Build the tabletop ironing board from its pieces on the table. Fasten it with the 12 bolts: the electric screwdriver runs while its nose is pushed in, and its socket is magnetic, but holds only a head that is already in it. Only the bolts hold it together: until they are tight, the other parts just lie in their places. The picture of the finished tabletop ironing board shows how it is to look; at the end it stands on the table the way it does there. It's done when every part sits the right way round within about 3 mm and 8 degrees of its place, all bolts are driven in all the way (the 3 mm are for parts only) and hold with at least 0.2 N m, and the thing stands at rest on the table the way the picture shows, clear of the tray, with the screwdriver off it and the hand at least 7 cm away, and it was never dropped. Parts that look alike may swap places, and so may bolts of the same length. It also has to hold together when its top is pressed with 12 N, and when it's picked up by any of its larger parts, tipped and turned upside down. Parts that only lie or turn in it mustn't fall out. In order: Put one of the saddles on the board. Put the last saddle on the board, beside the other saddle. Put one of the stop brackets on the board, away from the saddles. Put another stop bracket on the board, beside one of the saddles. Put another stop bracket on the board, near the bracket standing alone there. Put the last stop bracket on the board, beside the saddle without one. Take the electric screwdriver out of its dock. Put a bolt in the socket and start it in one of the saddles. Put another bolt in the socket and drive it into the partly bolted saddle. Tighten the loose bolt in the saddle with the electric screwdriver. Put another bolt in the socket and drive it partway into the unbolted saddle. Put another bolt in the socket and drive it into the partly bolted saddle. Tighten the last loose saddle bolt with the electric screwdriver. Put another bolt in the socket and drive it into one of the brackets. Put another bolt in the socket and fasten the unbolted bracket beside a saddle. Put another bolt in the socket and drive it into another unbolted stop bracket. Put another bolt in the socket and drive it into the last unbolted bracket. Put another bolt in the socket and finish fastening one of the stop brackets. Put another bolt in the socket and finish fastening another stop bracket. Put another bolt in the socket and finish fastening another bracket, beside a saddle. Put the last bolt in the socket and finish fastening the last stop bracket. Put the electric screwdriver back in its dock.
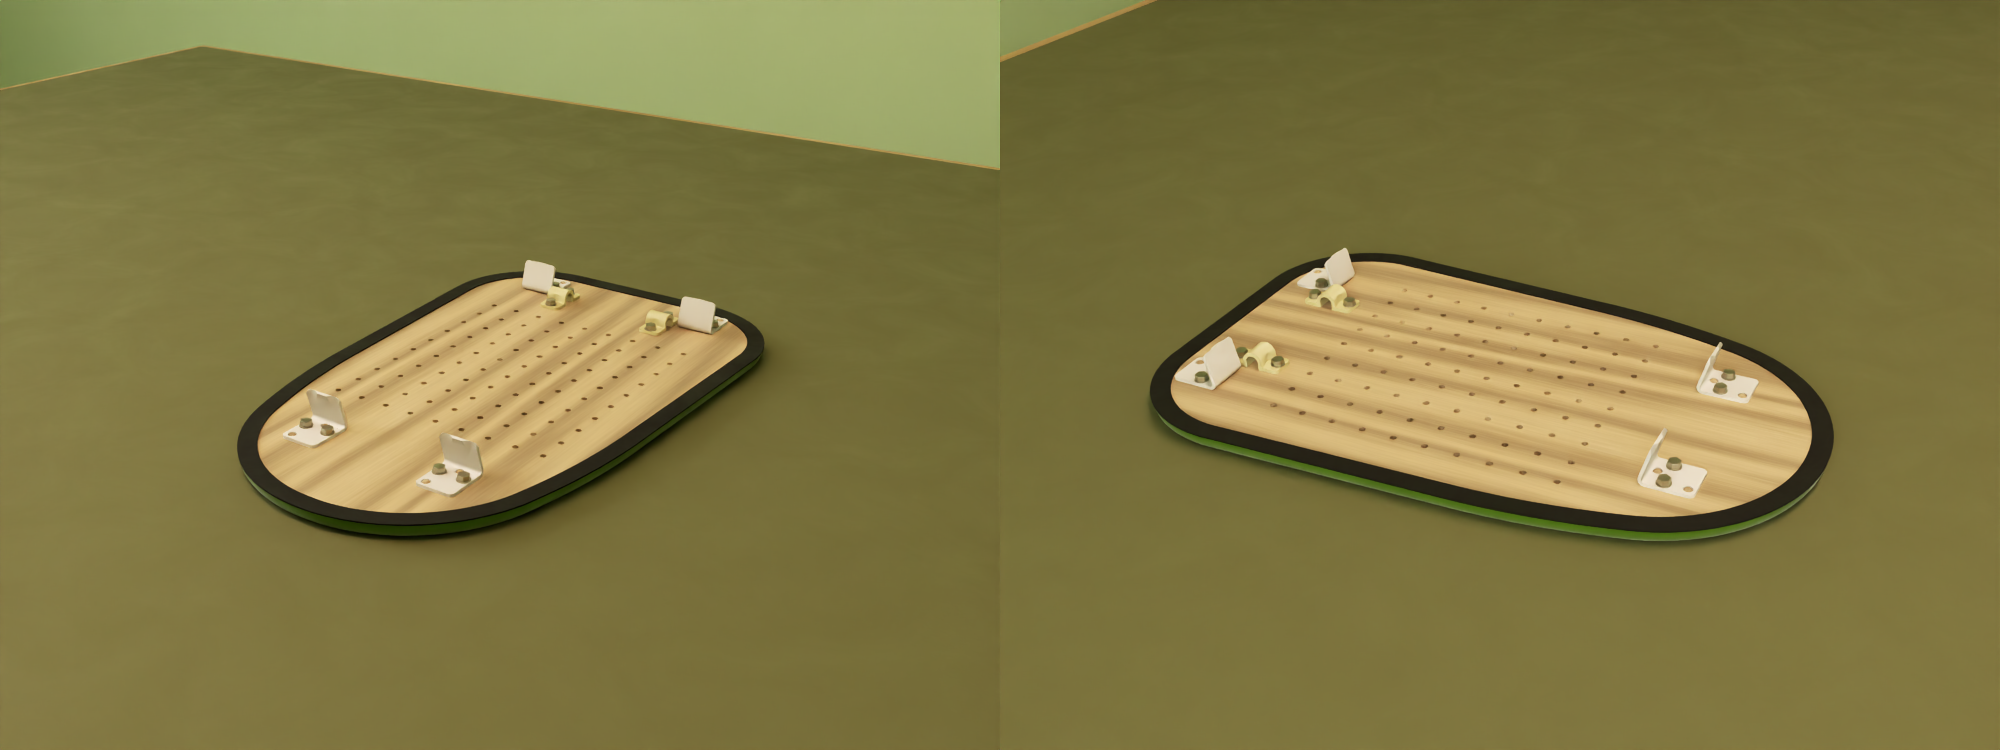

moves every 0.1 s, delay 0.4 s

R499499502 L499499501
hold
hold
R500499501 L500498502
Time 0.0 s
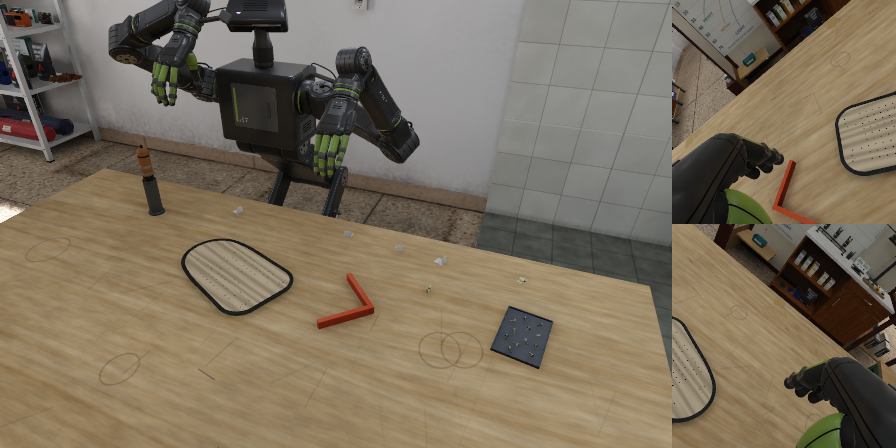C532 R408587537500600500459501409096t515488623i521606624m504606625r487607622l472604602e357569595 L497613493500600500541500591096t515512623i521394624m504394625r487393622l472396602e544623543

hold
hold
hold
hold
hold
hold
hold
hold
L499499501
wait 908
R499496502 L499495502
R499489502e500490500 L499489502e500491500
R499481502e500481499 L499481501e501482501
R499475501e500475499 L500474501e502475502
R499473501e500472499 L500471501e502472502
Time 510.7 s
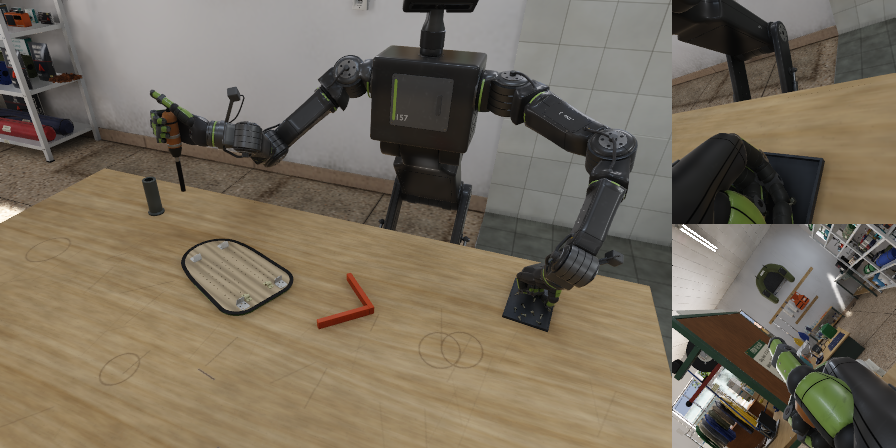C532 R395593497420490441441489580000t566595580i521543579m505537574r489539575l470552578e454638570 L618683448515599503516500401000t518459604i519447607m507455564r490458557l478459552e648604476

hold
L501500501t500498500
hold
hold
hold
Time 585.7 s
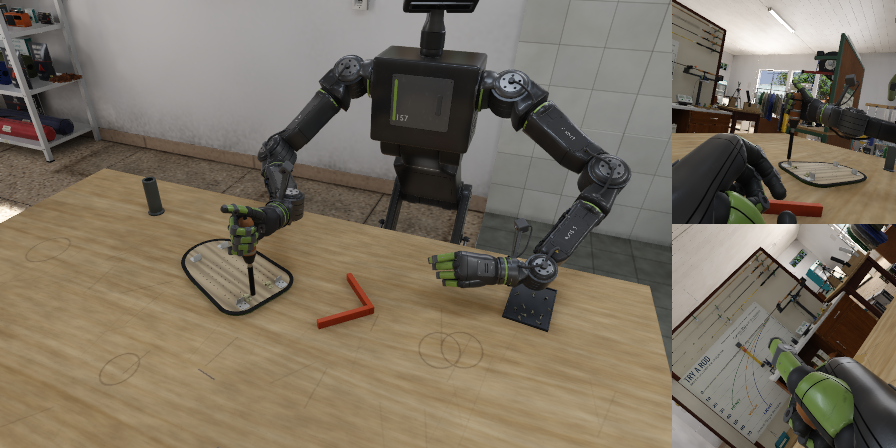C532 R458627432520494402403487481000t566595580i521541578m505535571r489536573l471550577e460638557 L554660457428543555569552550003t518466607i518440608m506456574r490460566l478461560e655623486

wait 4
R498498503
R494499509
R491500512500500501500
R493501509
R497502504
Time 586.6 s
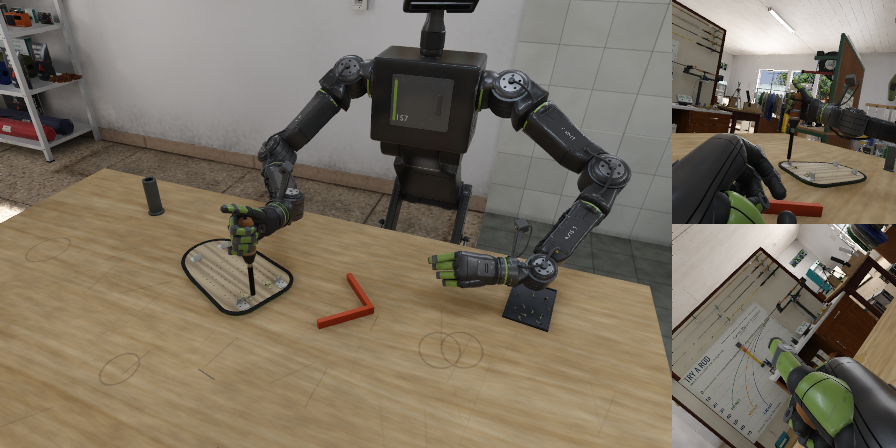C532 R458627433520494402403487481000t566595580i521541578m505535571r489536573l471550577e460638558 L554660457428543555569552550003t518466607i518440608m506456574r490460566l478461560e655623486

R500502502500500500500
R500502501
hold
hold
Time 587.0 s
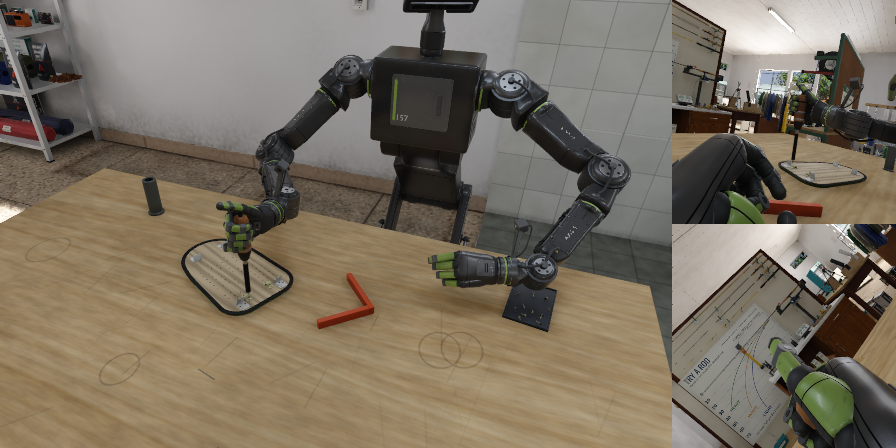C532 R455628436520494402403486481000t566595580i521541578m505535571r489536573l471550577e458639561 L554660457428543555569552550003t518466607i518440608m506456574r490460566l478461560e655623486

hold
hold
hold
hold
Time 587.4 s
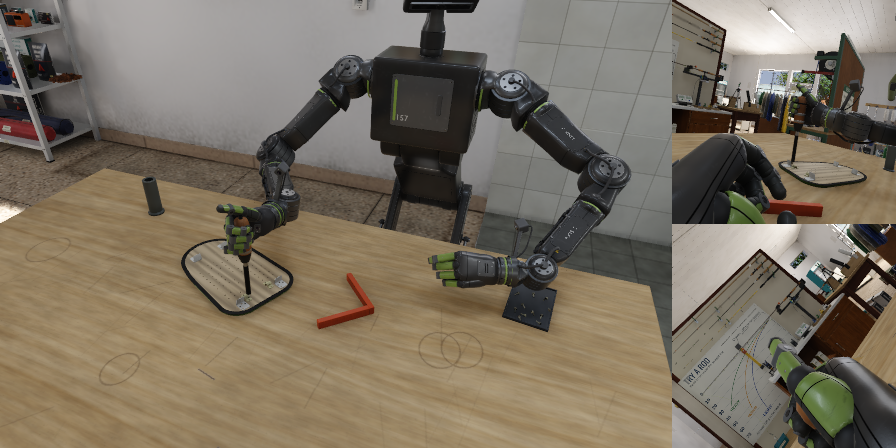C532 R455629436520493402403486481000t566595580i521541578m505535571r489536573l471550577e459639561 L554660457428543555569552550003t518466607i518440608m506456574r490460566l478461560e655623486

hold
hold
hold
hold
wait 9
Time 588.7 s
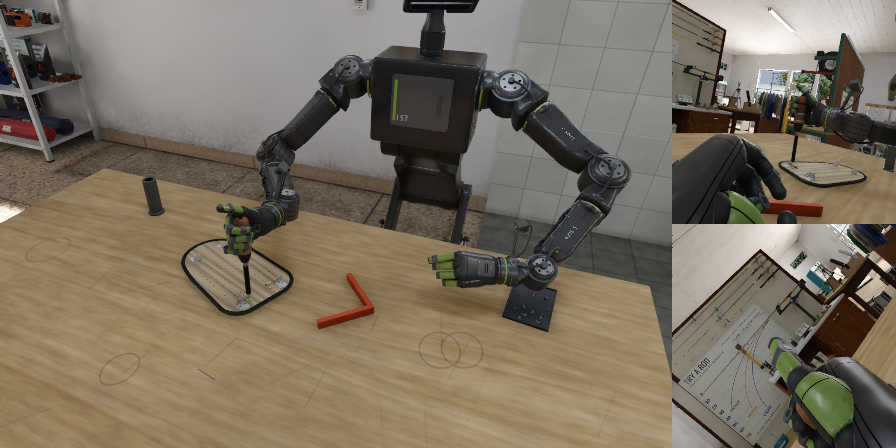C532 R455629436520493402403486481000t566595580i521541578m505535571r489536573l471550577e459639561 L554660457428543555569552550003t518466607i518440608m506456574r490460566l478461560e655623486

hold
hold
hold
hold
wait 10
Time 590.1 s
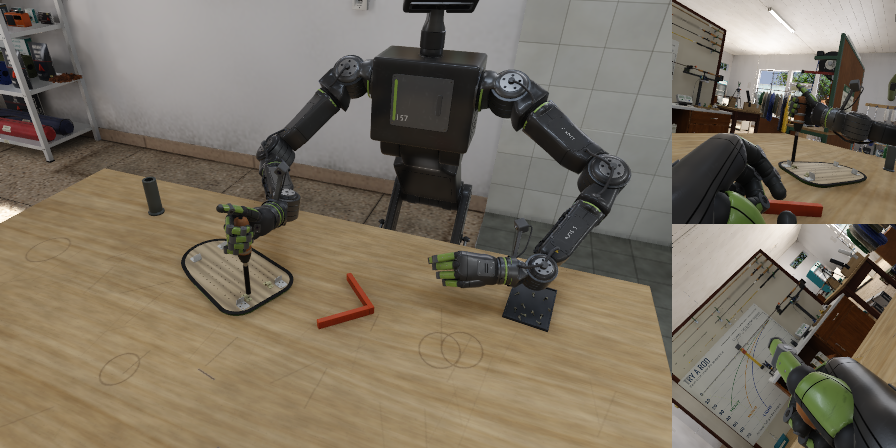C532 R455629436520493402403486481000t566595580i521541578m505535571r489536573l471550577e459639561 L554660457428543555569552550003t518466607i518440608m506456574r490460566l478461560e655623486

hold
hold
hold
hold
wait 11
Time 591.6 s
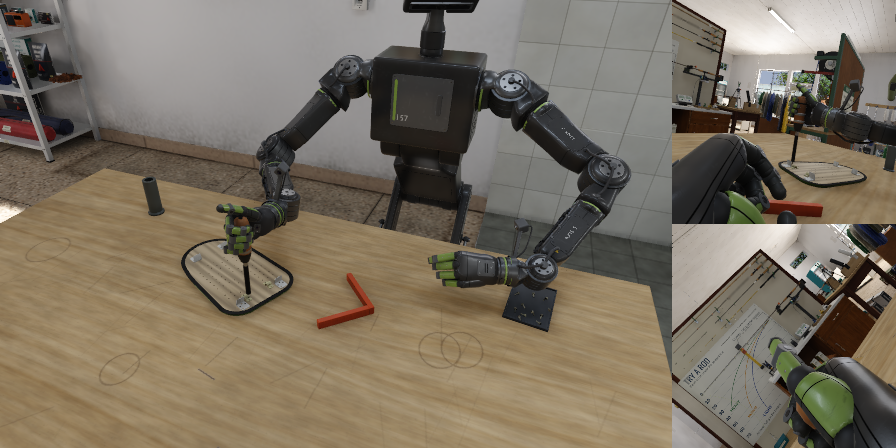C532 R455629436520493402403486481000t565595580i521541578m505535571r489536573l471550577e459639561 L554660457428543555569552550003t518466607i518440608m506456574r490460566l478461560e655623486

R500499501
R500502501
R500505501
hold
R500500501
hold
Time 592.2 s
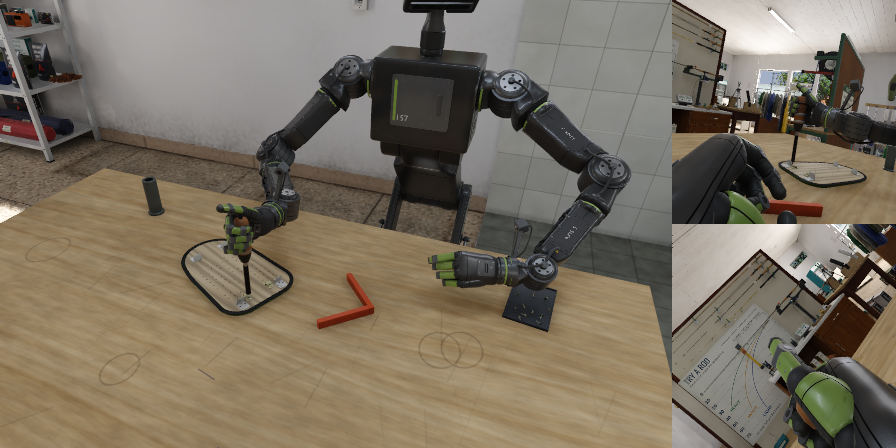C532 R455629436520493402403486481000t566595580i521541578m505535571r489536573l471550577e459640561 L554660457428543555569552550003t518466607i518440608m506456574r490460566l478461560e655623486

hold
hold
hold
hold
hold
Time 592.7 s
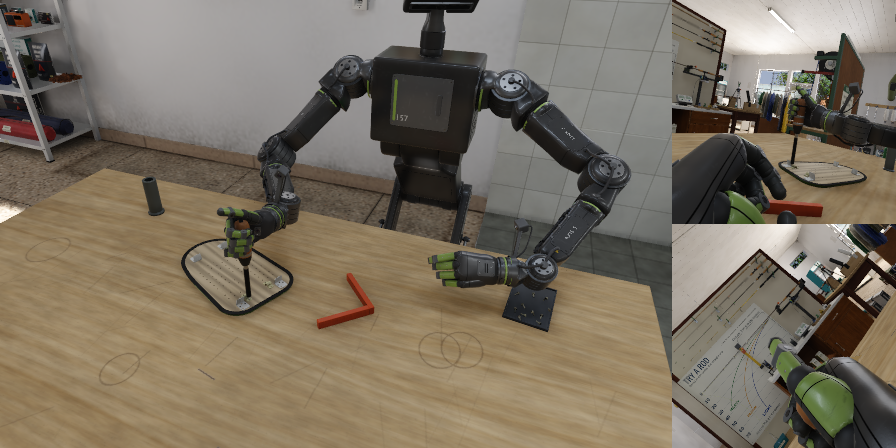C532 R455631436520493402403486481000t566595580i521541578m505535571r489536573l471550577e460640561 L554660457428543555569552550003t518466607i518440608m506456574r490460566l478461560e655623486

hold
hold
hold
hold
R500499502
R500502502
R500504502
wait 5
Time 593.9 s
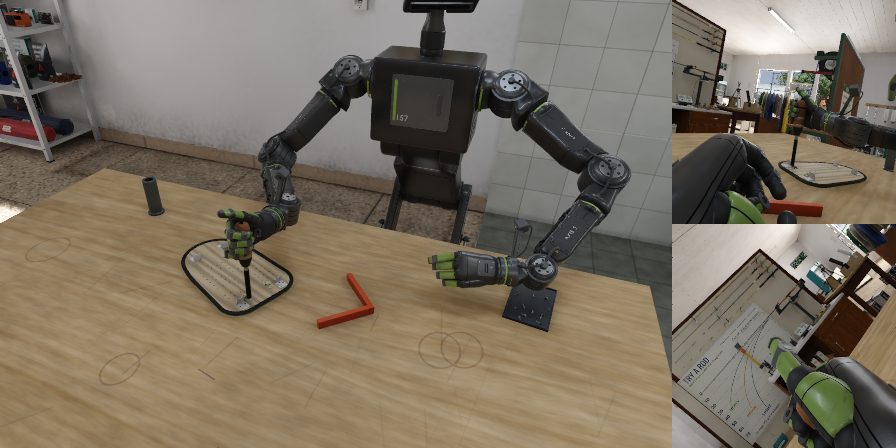C532 R455632436520493402403486481000t565595580i521541578m505535571r489536573l471550577e460641561 L554660457428543555569552550003t518466607i518440608m506456574r490460566l478461560e655623486

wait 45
R500500501
R500501501
hold
R500500501
hold
hold
hold
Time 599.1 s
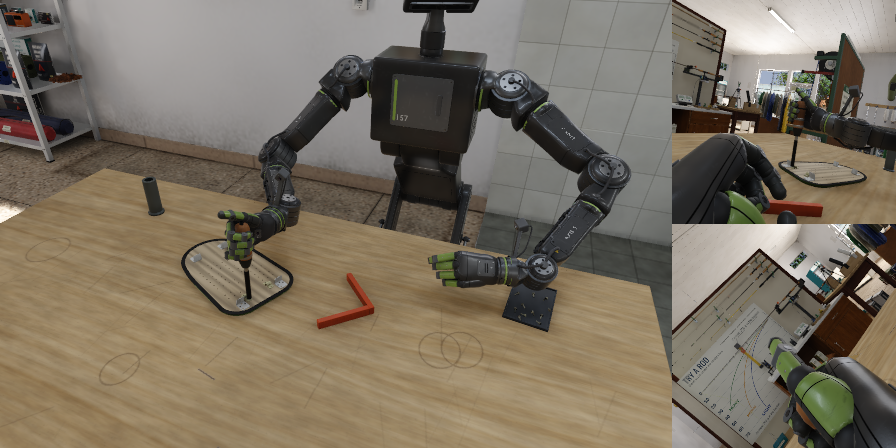C532 R455633436520494402403486481000t566595580i521541578m505535571r489536573l471550577e460641561 L554660457428543555569552550003t518466607i518440608m506456574r490460566l478461560e655623486

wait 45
R499499501
R499497501
hold
Ri500499497
R500498501
R500500501l500499499
Ri500499496m500501495
R500501501
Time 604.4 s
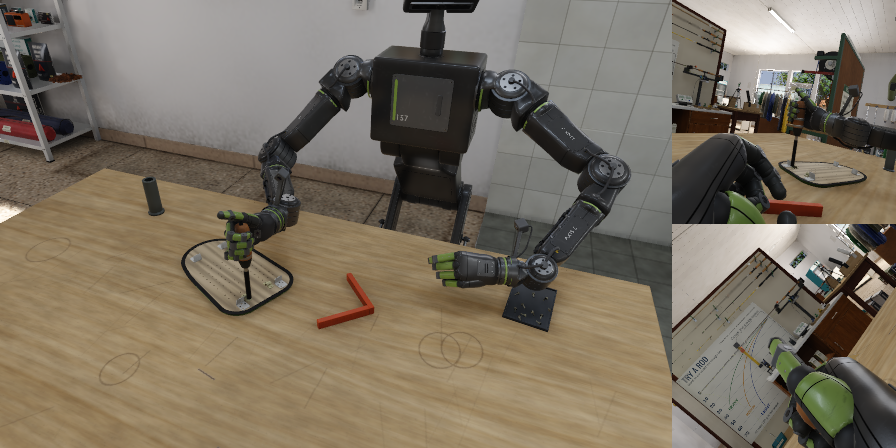C532 R455633436520494402403487481000t566595580i521541578m505535571r489536573l471550577e460641561 L554661457428543555569552550003t518466607i518440608m506456574r490460566l478461560e655623486

hold
hold
hold
hold
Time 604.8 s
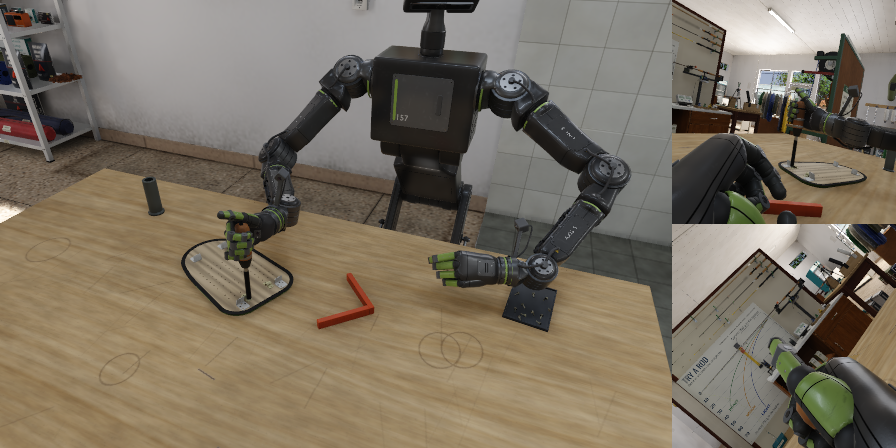C532 R455633436520494402403486481000t566595580i521541577m505534570r489536573l471549576e460641561 L554660457428543555569552550003t518466607i518440608m506456574r490460566l478461560e655623486

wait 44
R500500501
R500498501
R500497501
Rr500500496
hold
hold
hold
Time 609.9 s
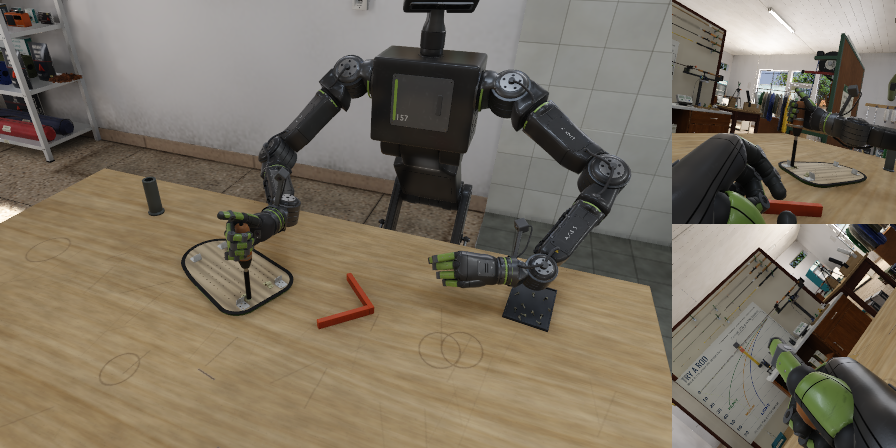C532 R455633436520494402403486481000t566595580i521540577m505534570r489536572l471549576e460641561 L554661457428543555569552550003t518466607i518440608m506456574r490460566l478461560e655623486

R500500501l500499499
R500501502
R500501502
hold
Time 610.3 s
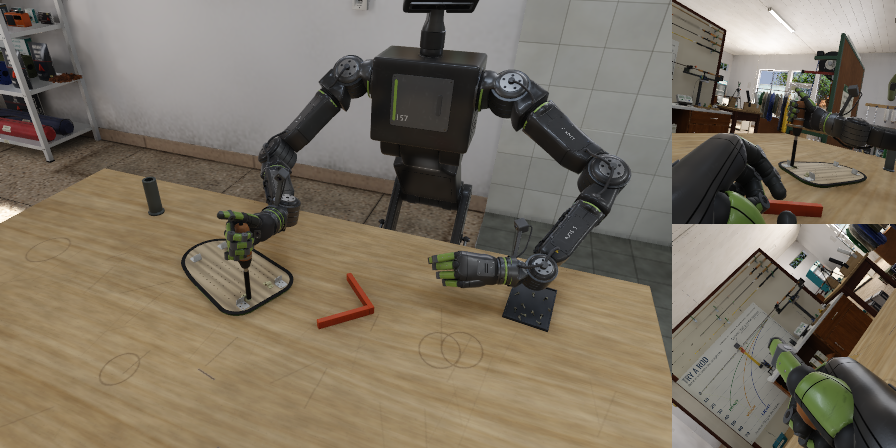C532 R455633436520493402403486481000t566595580i521540577m505534570r489535572l471549576e460641561 L554660457428543555569552550003t518466607i518440608m506456574r490460566l478461560e655623486

hold
hold
hold
hold
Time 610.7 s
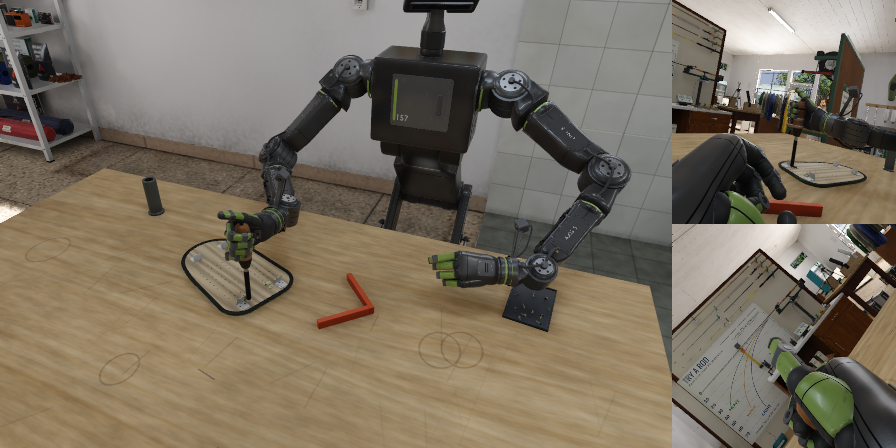C532 R455633436520494402403486481000t566595580i521540577m505534570r489535572l471549576e460641561 L554660457428543555569552550003t518466607i518440608m506456574r490460566l478461560e655623486

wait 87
R500501501
R500502502499500499500
R499504502
R499506502499500499500
R500505502
R500505502
hold
hold
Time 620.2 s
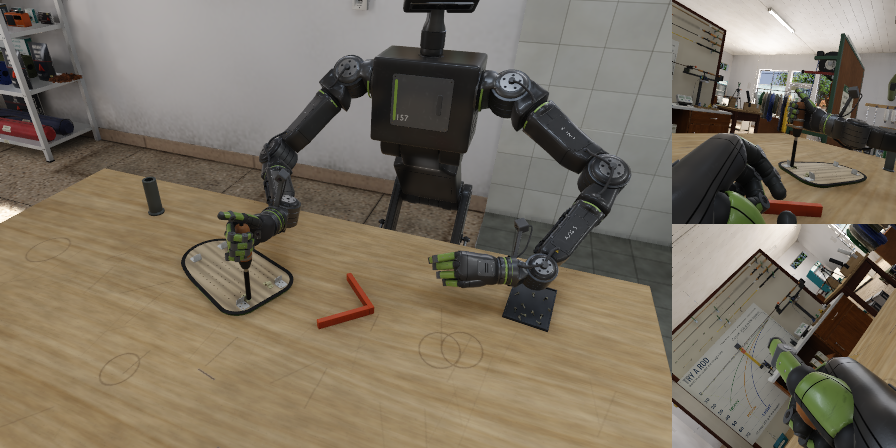C532 R455633436520493402403486481000t566595580i521540577m505534570r489535572l471549576e461642561 L554660457428543555569552550003t518466607i518440608m506456574r490460566l478461560e655623486

hold
hold
hold
hold
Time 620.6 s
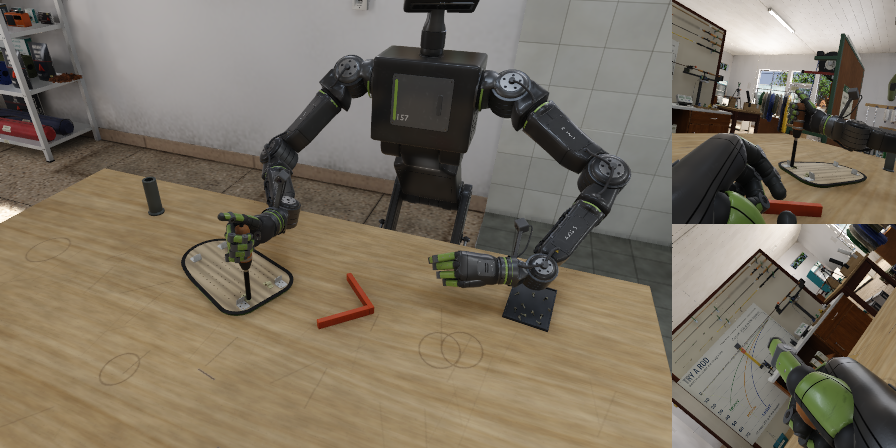C532 R455634436520493402403486481000t566595580i521540577m505534570r489535572l471549576e461642561 L554660457428543555569552550003t518466607i518440608m506456574r490460566l478461560e655623486

R501503501
hold
R500501501
R500497500500500500500
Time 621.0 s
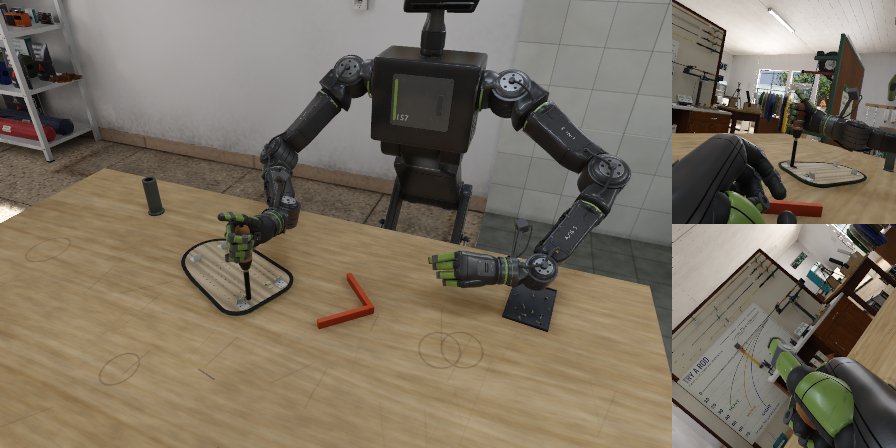C532 R455634436520493402403486481000t566595580i521540577m505534570r489535572l471549576e461642561 L554660457428543555569552550003t518466607i518440608m506456574r490460566l478461560e655623486

R500497500
R500498501
hold
hold
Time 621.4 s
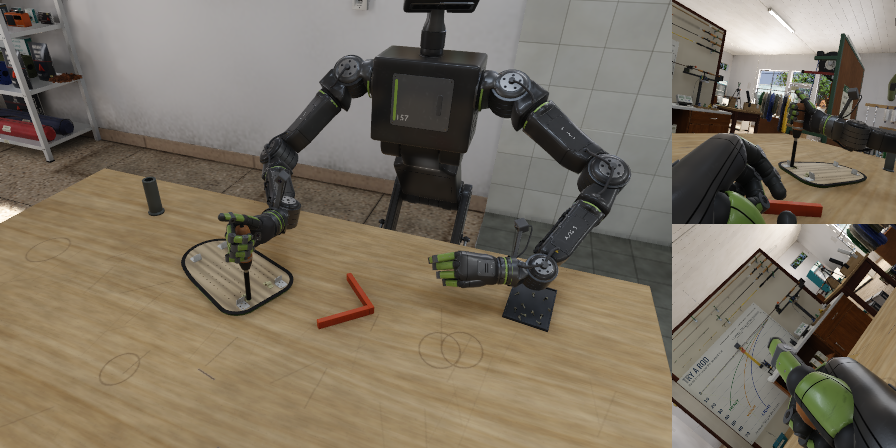C532 R455634436520494402403486481000t566595580i521540577m505534570r489535572l471549576e460641561 L554660457428543555569552550003t518466607i518440608m506456574r490460566l478461560e655623486

hold
hold
hold
hold
hold
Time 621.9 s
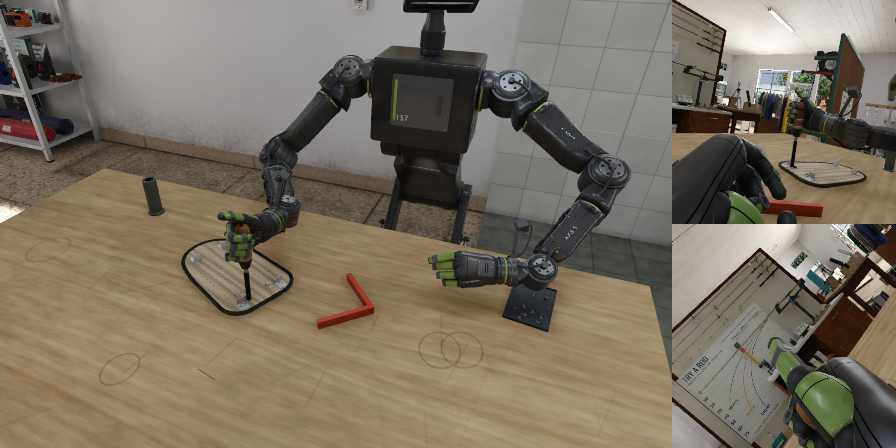C532 R455633436520494402403486481000t566595580i521540577m505534570r489535572l471549576e460641561 L554660457428543555569552550003t518466607i518440608m506456574r490460566l478461560e655623486

hold
hold
hold
hold
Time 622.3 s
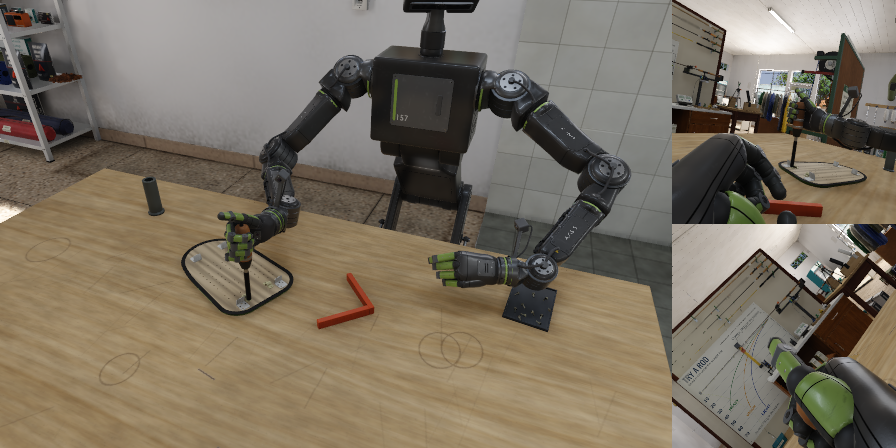C532 R455633436520494402403486481000t566595580i521540577m505534570r489535572l471549576e461641561 L554660457428543555569552550003t518466607i518440608m506456574r490460566l478461560e655623486

hold
hold
hold
Rm500501495
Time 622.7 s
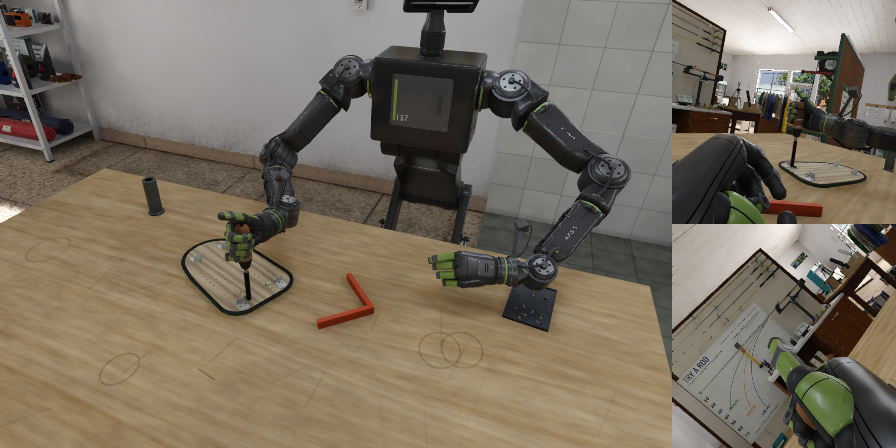C532 R455633436520494402403486481000t566595580i521540577m505534570r489535572l471549576e461641561 L554660457428543555569552550003t518466607i518440608m506456574r490460566l478461560e655623486

hold
hold
hold
hold
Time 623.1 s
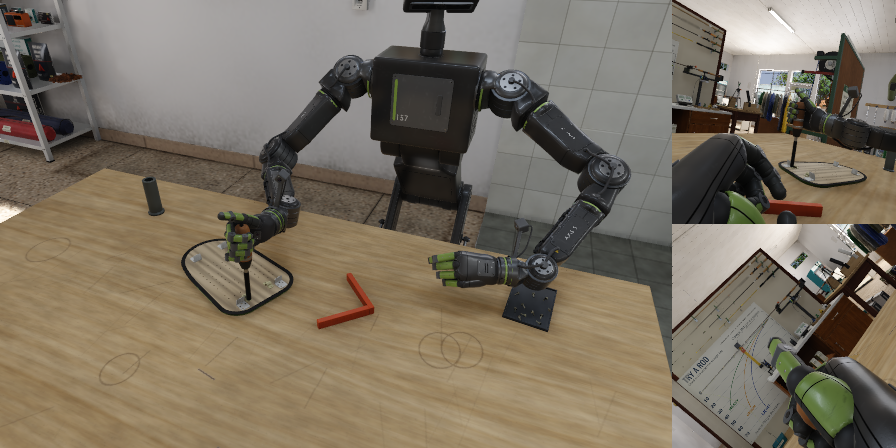C532 R455633436520494402403486481000t566595580i521540577m505534570r489535572l471549576e461641561 L554660457428543555569552550003t518466607i518440608m506456574r490460566l478461560e655623486

hold
hold
hold
hold
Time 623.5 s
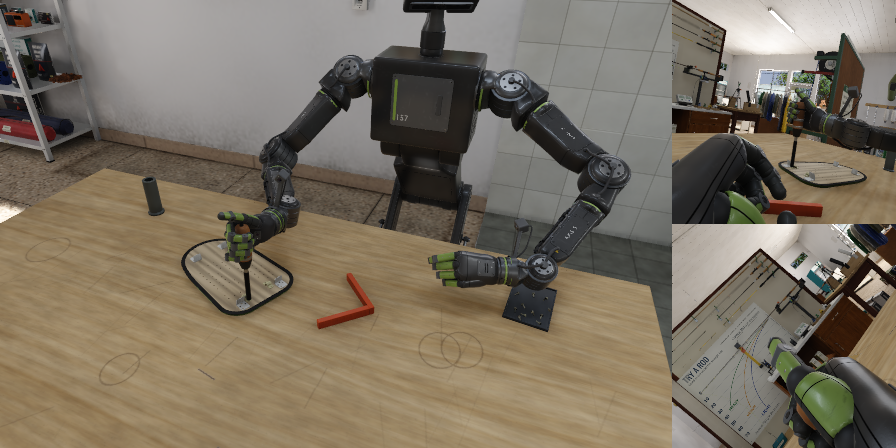C532 R455633436520494402403486481000t566595580i521540577m505534570r489535572l471549576e461641561 L554660457428543555569552550003t518466607i518440608m506456574r490460566l478461560e655623486

hold
hold
hold
hold
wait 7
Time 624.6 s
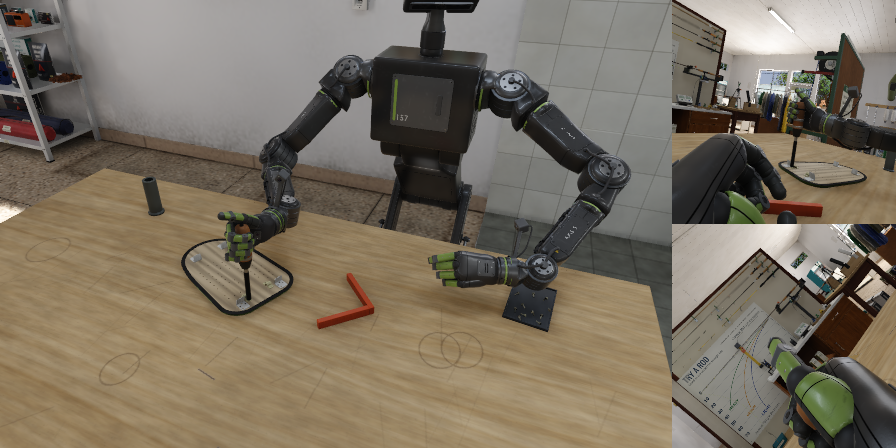C532 R455633436520494402403486481000t566595580i521540577m505534570r489535572l471549576e461641561 L554660457428543555569552550003t518466607i518440608m506456574r490460566l478461560e655623486

hold
hold
hold
hold
hold
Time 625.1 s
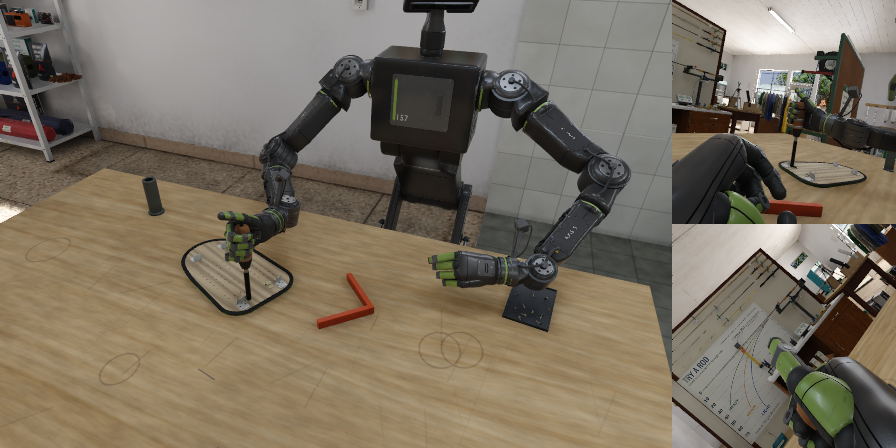C532 R455633436520494402403486481000t566595580i521540577m505534570r489535572l471549576e461641561 L554660457428543555569552550003t518466607i518440608m506456574r490460566l478461560e655623486

hold
hold
hold
hold
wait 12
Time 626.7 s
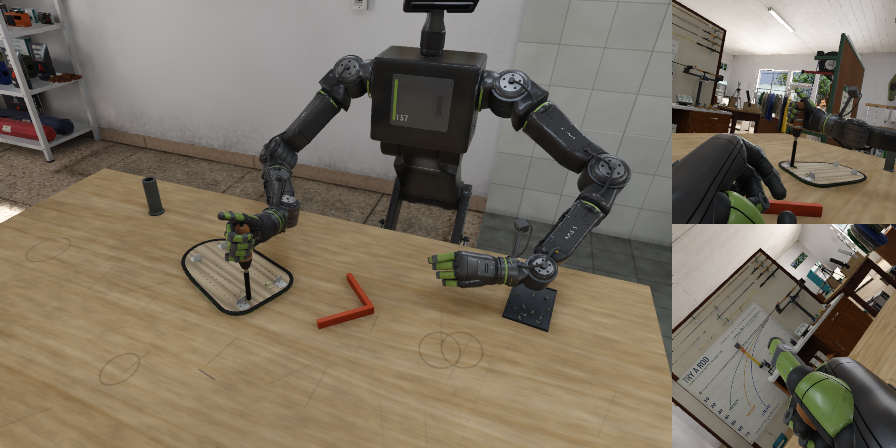C532 R455633436520494402403486481000t566595580i521540577m505534570r489535572l471549576e461641561 L554660457428543555569552550003t518466607i518440608m506456574r490460566l478461560e655623486

hold
hold
hold
hold
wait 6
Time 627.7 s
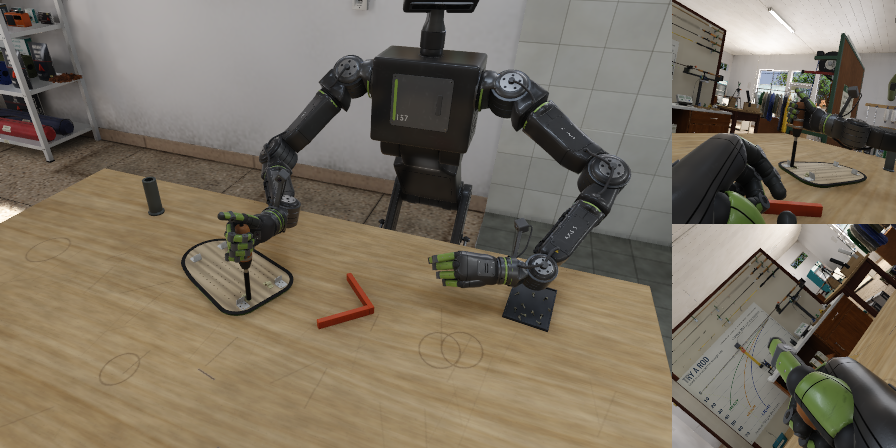C532 R455633436520494402403486481000t566595580i521540577m505534570r489535572l471549576e461641561 L554660457428543555569552550003t518466607i518440608m506456574r490460566l478461560e655623486

hold
hold
hold
hold
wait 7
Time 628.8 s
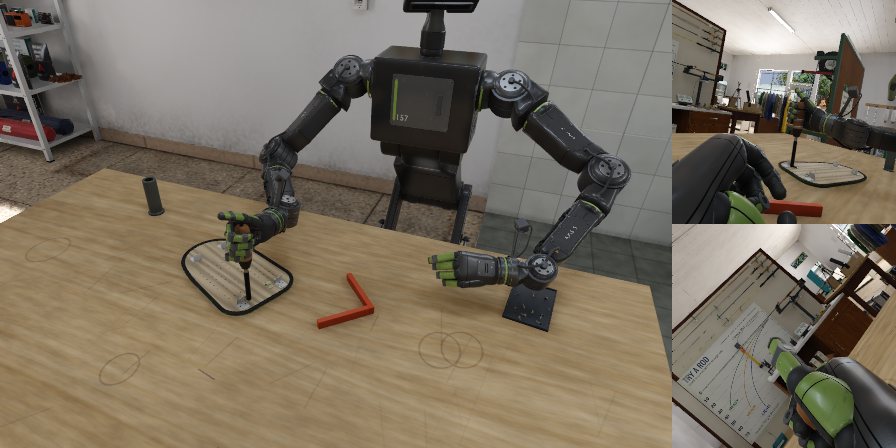C532 R455633436520494402403486481000t566595580i521540577m505534569r489535572l471549576e461641561 L554660457428543555569552550003t518466607i518440608m506456574r490460566l478461560e655623486

hold
hold
hold
hold
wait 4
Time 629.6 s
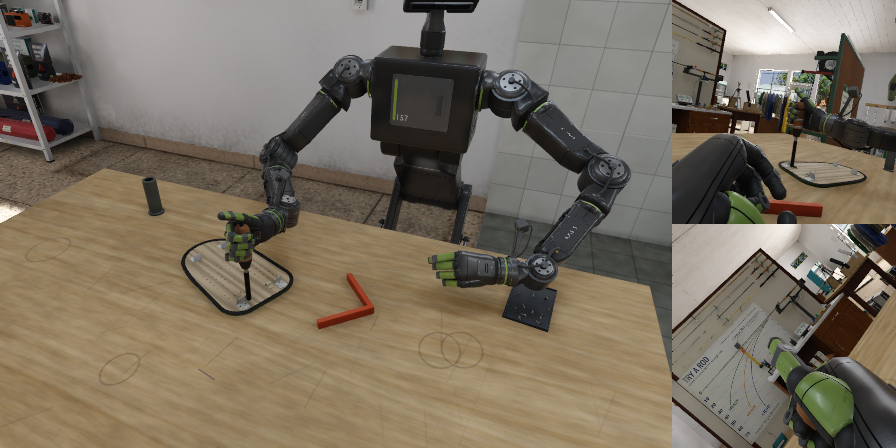C532 R455633436520494402403486481000t566595580i521540577m505534569r489535572l471549576e461641561 L554660457428543555569552550003t518466607i518440608m506456574r490460566l478461560e655623486

hold
hold
hold
hold
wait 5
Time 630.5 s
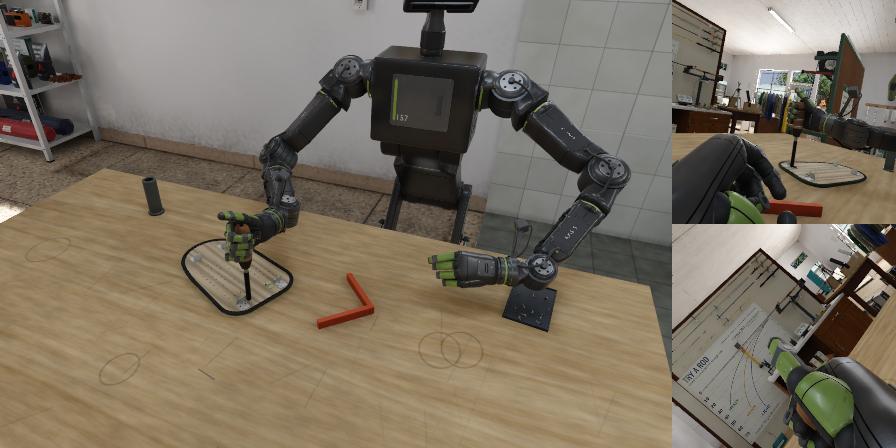C532 R455633436520494402403486481000t566595580i521540577m505534569r489535572l471549576e461641561 L554660457428543555569552550003t518466607i518440608m506456574r490460566l478461560e655623486

hold
hold
hold
hold
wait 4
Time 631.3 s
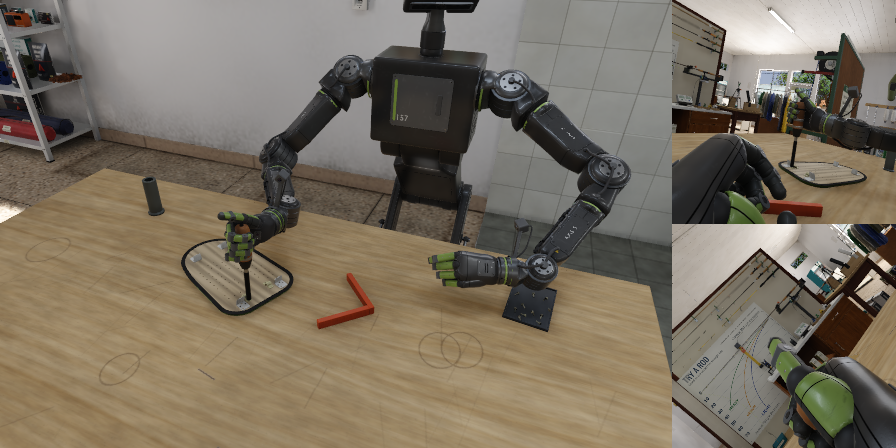C532 R455633436520494402403486481000t566595580i521540577m505534569r489535572l471549576e461641561 L554660457428543555569552550003t518466607i518440608m506456574r490460566l478461560e655623486

hold
hold
hold
hold
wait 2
